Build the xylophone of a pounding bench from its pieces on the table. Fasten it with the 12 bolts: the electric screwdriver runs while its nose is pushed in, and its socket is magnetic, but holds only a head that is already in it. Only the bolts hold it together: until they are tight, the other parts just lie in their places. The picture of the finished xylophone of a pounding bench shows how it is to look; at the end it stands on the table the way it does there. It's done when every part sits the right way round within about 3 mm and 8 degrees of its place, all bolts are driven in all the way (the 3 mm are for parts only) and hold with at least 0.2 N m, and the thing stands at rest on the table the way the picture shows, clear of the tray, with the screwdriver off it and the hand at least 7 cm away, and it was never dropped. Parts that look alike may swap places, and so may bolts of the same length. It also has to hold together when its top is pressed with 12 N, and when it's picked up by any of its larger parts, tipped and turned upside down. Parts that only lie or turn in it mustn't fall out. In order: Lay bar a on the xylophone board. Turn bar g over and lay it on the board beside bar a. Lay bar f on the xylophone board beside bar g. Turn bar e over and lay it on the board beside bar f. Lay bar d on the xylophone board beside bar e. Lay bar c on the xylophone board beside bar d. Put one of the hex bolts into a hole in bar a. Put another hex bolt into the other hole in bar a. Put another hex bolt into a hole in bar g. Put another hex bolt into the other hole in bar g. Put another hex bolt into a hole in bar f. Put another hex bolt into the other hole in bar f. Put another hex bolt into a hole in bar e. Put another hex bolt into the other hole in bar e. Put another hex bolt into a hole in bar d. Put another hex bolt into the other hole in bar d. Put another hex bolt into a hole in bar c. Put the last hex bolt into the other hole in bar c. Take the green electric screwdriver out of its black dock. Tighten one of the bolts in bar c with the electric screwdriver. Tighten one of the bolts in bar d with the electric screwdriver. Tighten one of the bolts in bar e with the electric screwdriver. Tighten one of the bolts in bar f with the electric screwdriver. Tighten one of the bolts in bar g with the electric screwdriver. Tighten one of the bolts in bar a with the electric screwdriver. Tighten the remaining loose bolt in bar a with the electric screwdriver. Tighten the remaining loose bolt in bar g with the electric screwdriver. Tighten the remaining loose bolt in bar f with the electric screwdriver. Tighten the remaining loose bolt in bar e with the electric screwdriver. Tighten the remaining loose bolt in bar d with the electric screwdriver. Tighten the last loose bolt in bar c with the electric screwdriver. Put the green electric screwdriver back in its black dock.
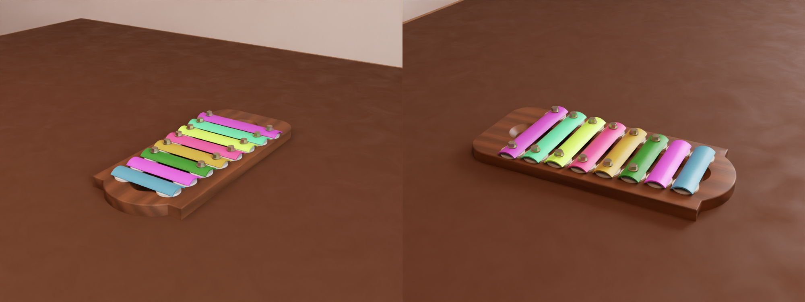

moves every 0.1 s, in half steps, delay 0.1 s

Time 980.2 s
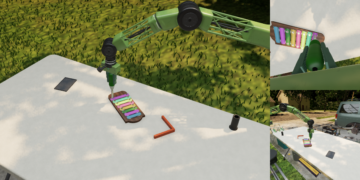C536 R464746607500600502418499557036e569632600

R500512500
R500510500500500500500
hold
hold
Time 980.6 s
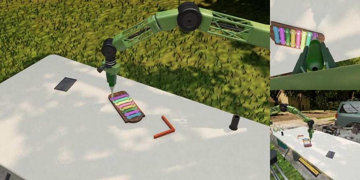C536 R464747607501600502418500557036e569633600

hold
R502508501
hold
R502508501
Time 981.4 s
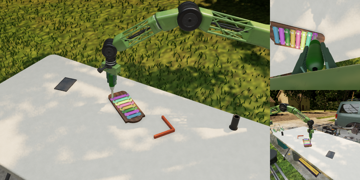C536 R464747607500600502418499557036e569632600

hold
hold
hold
R500510500
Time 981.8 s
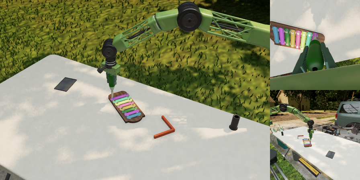C536 R464747607500600502418499557036e569633600

hold
hold
R500508500
hold
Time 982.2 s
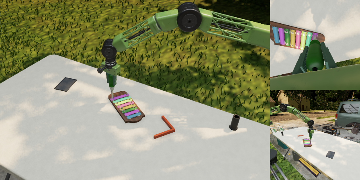C536 R464748607501600502418500557036e568633600

hold
R502508501
hold
hold
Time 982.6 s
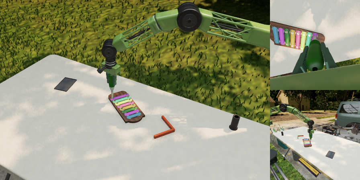C536 R464748607500600502418499557036e568633600

hold
hold
hold
hold
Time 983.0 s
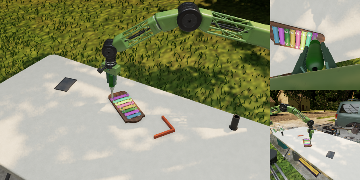C536 R464748607500600501418500557036e568633600

R502500501
R502492499
R502490501
R500492500
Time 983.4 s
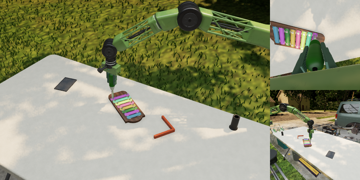C536 R464747607500600502418499557036e569632600

hold
R501492498
hold
R500492500
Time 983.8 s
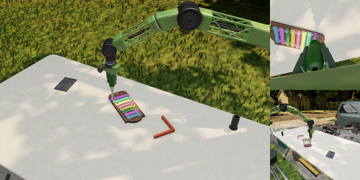C536 R464746607501600502418499557036e569632600

R499496502
R498496501
R498492499
R500492500
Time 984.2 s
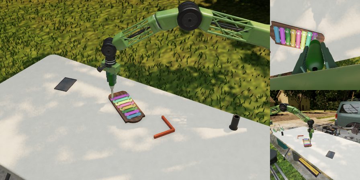C536 R464745607501600502418500557036e569632600

R502494501
hold
hold
hold
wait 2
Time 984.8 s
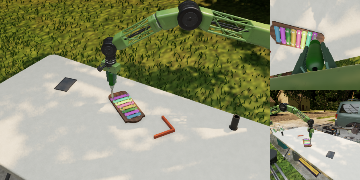C536 R464745607501600502418500557036e569631600

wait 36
R500494500
R500478500
R502460499
R513444497500502500500
R530438498500504500500
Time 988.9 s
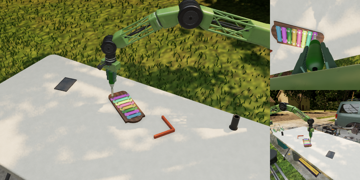C536 R465739607501600502418500557036e571625600

R558446500500506500500
R585462499500506500500
R599474496500506500500
R603478495501506498500
